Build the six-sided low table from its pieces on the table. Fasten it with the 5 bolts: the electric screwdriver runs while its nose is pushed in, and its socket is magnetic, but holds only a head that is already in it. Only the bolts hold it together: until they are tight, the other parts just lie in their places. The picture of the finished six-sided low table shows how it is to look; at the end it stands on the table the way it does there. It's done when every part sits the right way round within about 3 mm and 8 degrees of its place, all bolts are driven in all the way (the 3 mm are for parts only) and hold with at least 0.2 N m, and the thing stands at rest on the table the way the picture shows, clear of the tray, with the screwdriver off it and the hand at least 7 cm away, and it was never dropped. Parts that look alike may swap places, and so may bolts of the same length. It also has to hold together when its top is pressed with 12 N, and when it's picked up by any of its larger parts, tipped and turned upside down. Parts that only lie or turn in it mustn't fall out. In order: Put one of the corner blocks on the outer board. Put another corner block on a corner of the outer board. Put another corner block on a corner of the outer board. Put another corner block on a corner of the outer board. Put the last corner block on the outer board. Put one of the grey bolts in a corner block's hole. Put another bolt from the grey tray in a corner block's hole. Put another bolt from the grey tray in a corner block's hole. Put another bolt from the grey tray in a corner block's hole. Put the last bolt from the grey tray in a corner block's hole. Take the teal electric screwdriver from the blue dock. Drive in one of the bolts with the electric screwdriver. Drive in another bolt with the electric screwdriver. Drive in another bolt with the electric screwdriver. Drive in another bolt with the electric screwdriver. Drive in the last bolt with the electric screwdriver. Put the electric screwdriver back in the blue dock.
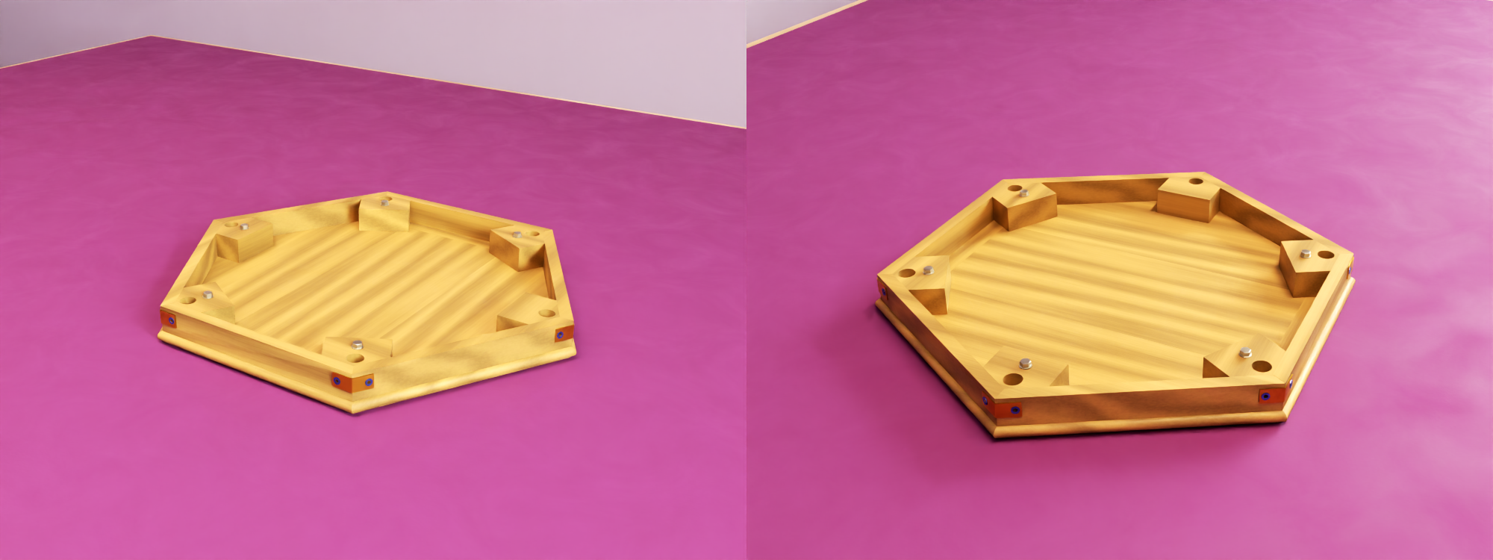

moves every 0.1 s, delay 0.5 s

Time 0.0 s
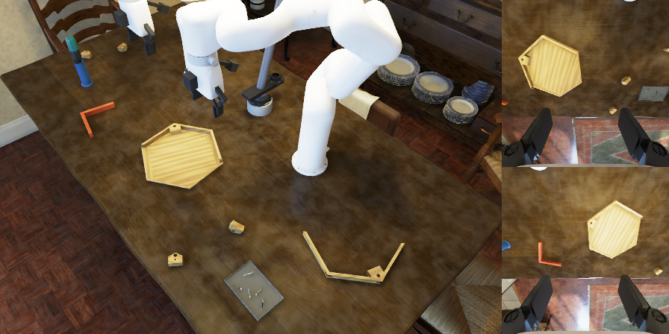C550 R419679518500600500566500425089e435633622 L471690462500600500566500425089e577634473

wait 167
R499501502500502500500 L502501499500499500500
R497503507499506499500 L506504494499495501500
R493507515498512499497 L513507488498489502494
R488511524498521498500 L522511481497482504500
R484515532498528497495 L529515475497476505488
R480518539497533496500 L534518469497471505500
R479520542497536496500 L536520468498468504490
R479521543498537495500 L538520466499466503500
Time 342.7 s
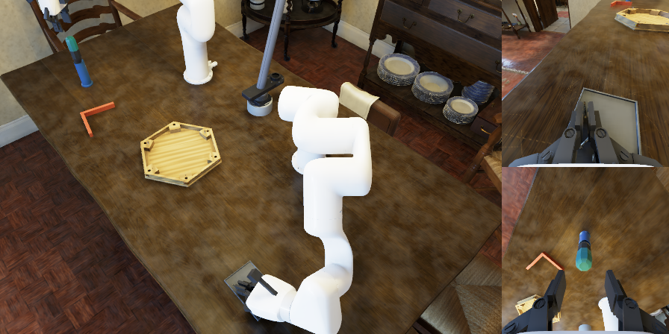C550 R326703591499600500520500598056e432631603 L496766363425546548554500584006e544671415

hold
hold
hold
hold
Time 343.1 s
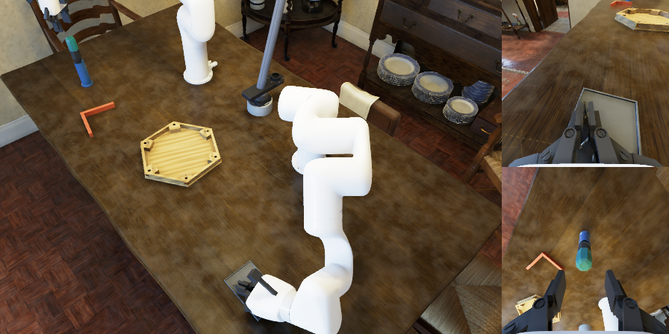C550 R326703591499600500520500598056e432631603 L496766363425546548554500584006e544671415

hold
hold
hold
hold
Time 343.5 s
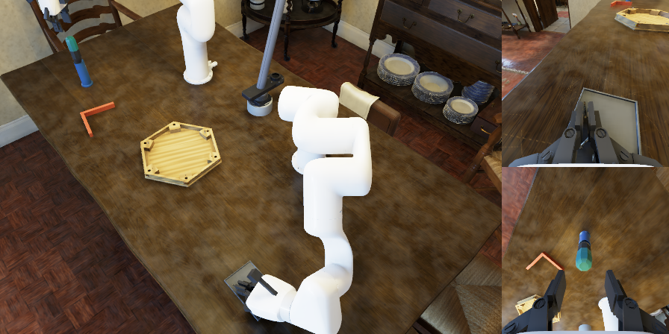C550 R326703591499600500520500598056e432631603 L496766363425546548554500584006e544671415

hold
hold
hold
hold
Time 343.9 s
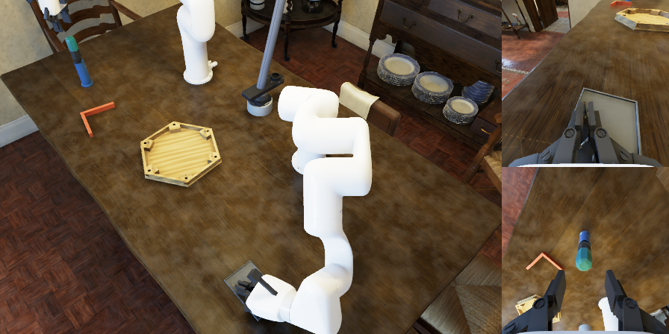C550 R326703591499600500520500598056e432631603 L496766363425546548554500584006e544671415

hold
hold
hold
hold
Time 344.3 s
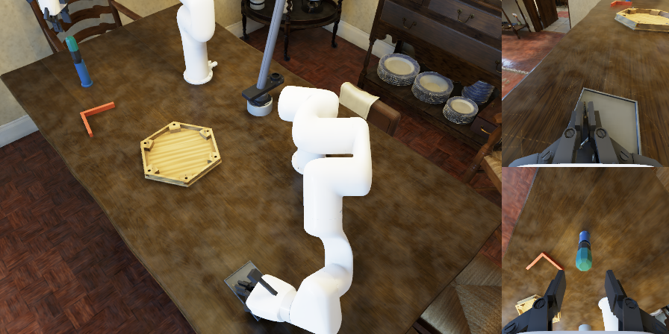C550 R326703591499600500520500598056e432631603 L496766363425546548554500584006e544671415

hold
hold
hold
hold
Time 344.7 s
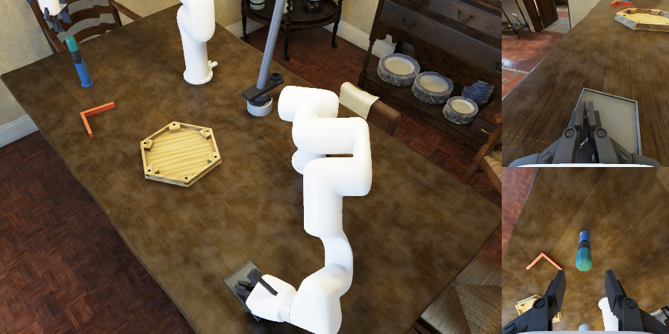C550 R326703591499600500520500598056e432631603 L496766363425546548554500584006e544671415

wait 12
L500499500
L500492500
L499482501501500499500
L493475509504501494500
L484474521509502488500
L473478533513502482500
R500500500 L470485539515501477500
L467488544515500474500
L467488544513500473500
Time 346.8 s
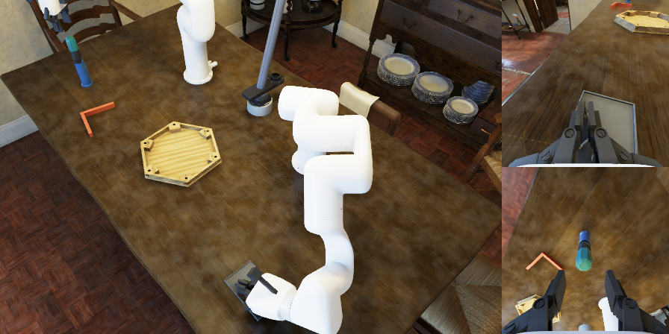C550 R326703591499600500520500598056e432631603 L496761363426546549554498584006e543666418

R500500500 L469488543510499472500
L468490545509499472500
L467490545506497472500
L468491543504496471500
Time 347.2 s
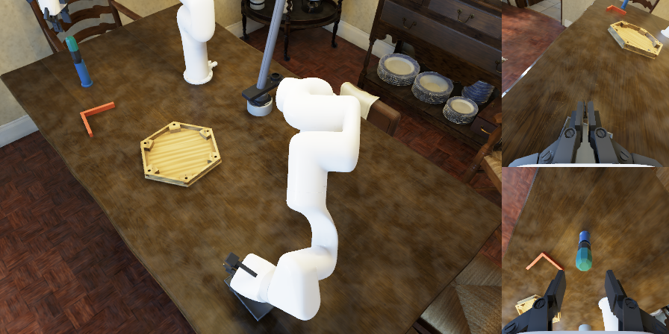C550 R326703591499600500520500598056e432631603 L484753377441554559550467580006e534657427

L468491542501495472500e481490528
L467493544499495473500
L466494543497494474500
L466496543495492474500
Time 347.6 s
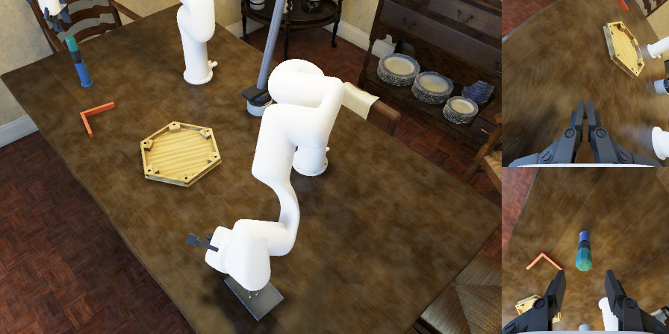C550 R326703591499600500520500598056e432631603 L471748396463564567529439574006e526650438

L467498544493492475500
L467499543491491476500
L467501543490491478500
L466503544488490480500
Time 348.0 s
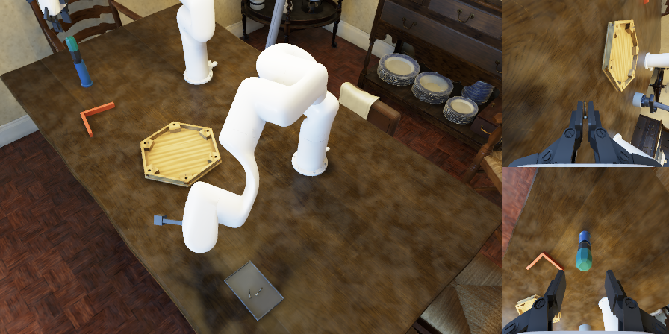C550 R326703591499600500520500598056e432631603 L457745413486574566497433574006e519647449

L466504544486489482500
L466504543485488483500
L466505543485488485500
L467508542484488487500
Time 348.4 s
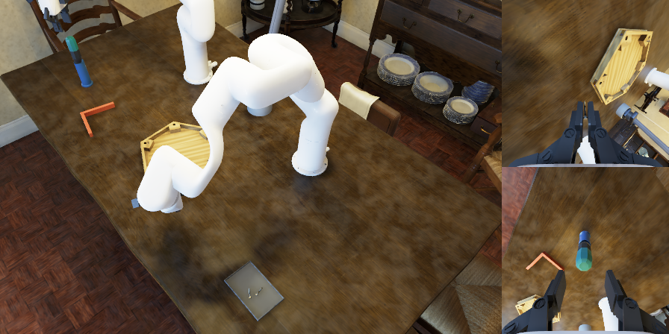C550 R326703591499600500520500598056e432631603 L445744429503581559469445577006e514647456

L469511539484489490500e479516526
L473514534486490493500
L483517520491493496500
L493518508
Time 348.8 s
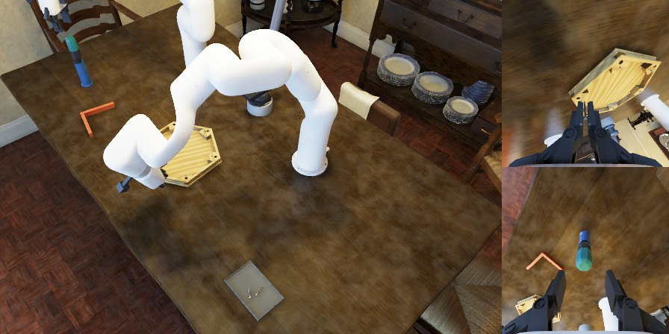C550 R326703591499600500520500598056e432631603 L429746449520588543442475578006e504651467

L499513500
hold
hold
hold
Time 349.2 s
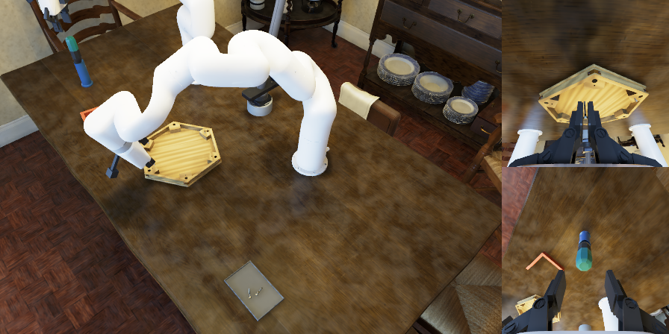C550 R326703591499600500520500598056e432631603 L416751464527592528429499570006e496658475

hold
hold
hold
hold
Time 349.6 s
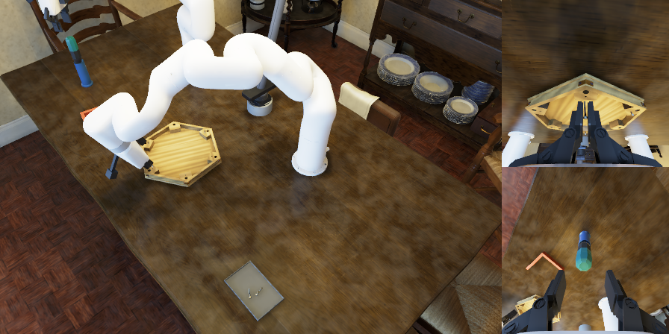C550 R326703591499600500520500598056e432631603 L415755465527592527428500570006e495659476

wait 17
L500502500
L499503500
L499504501
L499503501
L499503501
L500504500
L500503500
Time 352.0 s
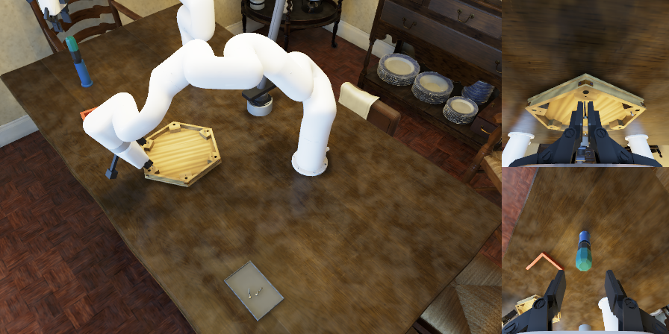C550 R326703591499600500520500598056e432631603 L415755465527592527428500570006e495659475

L500502500
hold
L500502500
hold
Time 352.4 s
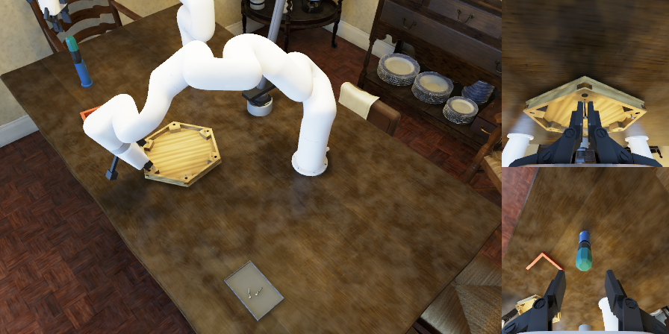C550 R326703591499600500520500598056e432631603 L415757466527592527428500570006e494660475

hold
hold
hold
hold
hold
hold
L500501500
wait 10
Le505496482
hold
hold
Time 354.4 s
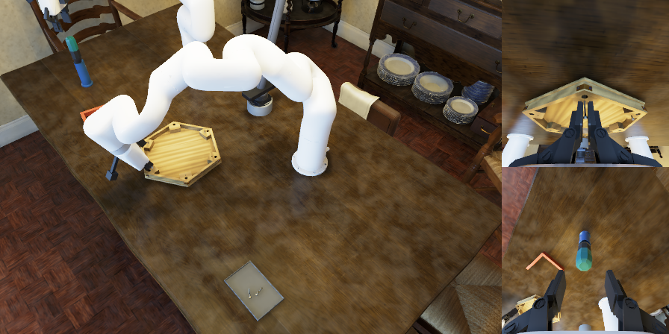C550 R326703591499600500520500598056e432631603 L415757466527592528428500570006e494660475

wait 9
L500502500
hold
L500501499
hold
hold
hold
hold
hold
L500502499
hold
L500501499
hold
hold
L500501500
hold
hold
Le503497490
Le503497490
Le503498491
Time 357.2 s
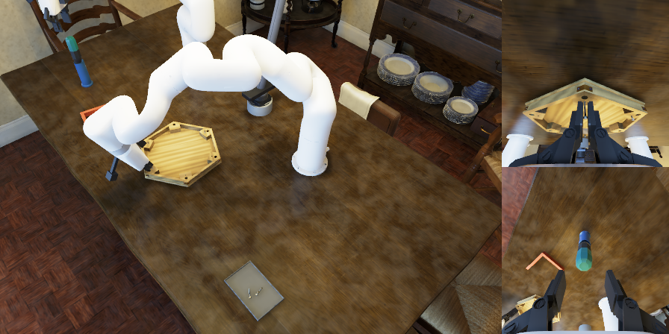C550 R326703591499600500520500598056e432631603 L415757465527592528428500570006e494660475

hold
hold
hold
hold
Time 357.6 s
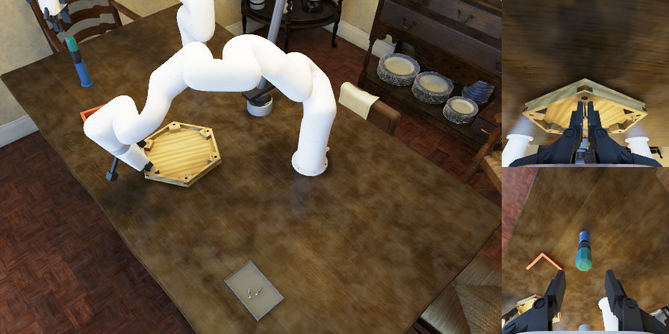C550 R326703591499600500520500598056e432631603 L415758465527592527428500570006e494660475

hold
hold
hold
hold
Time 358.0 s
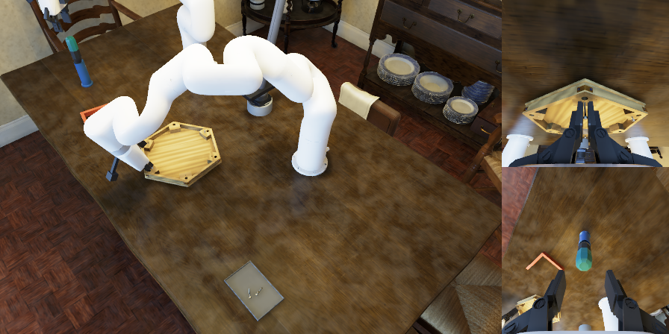C550 R326703591499600500520500598056e432631603 L415757465527592527428500570006e494660473

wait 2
L500501500
L500502500
L500502500
L500502500
hold
L500502500
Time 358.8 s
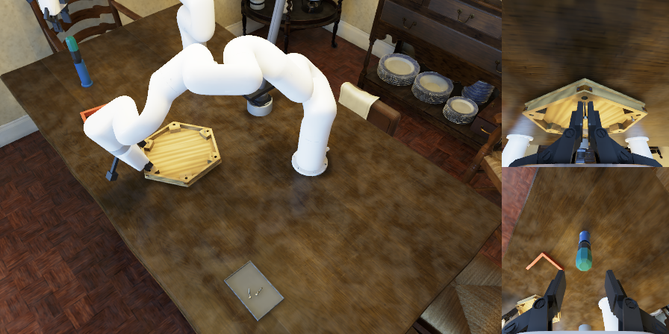C550 R326703591499600500520500598056e432631603 L415757465527592527428500570006e494660473

hold
L500502500
hold
hold
